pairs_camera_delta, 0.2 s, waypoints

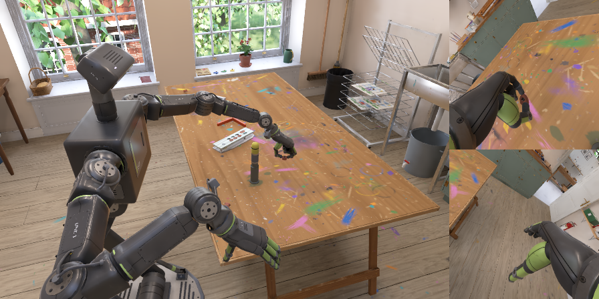R 63 268 790, 3 84 55, 100 -3 -1, 96, tips 15 -12 123, 21 106 124, 4 106 125, -13 107 122, -28 104 102. L 292 43 1544, 3 86 51, -99 -5 14, 10, tips 17 -28 107, 18 -64 108, 7 -44 68, -10 -41 60, -22 -40 55. Base. Camera 980, -3 -84 -55

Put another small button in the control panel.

R: position x=+0 y=+0 z=+0 rotation rx=+0.0 ry=+0.0 rz=+0.1 | L: position x=-15 y=-27 z=+41 rotation rx=+0.3 ry=-6.9 rz=-4.3 grip=-10 thumb thumb_x=+0 thumb_y=-3 thumb_z=-2 index index_x=+1 index_y=+5 index_z=-2 middle middle_x=+0 middle_y=+0 middle_z=+1 ring ring_x=+0 ring_y=+0 ring_z=+1 little little_x=+0 little_y=+0 little_z=+0 | base forward=+0 left=+0 turn_left=+0.0
